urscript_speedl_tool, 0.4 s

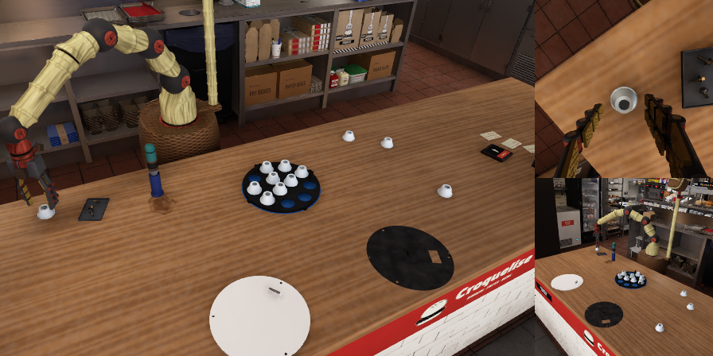R -734 925 1046, 0 100 0, 100 0 -4, 68. Base. Camera 988, 2 61 79, 100 -3 0

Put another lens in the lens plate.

speedl(in_tool([0.003, 0.000, 0.059, 0.00, 0.00, 0.00]), a=5)
rq_move(123)
set_base([0.000, 0.000, 0.000])
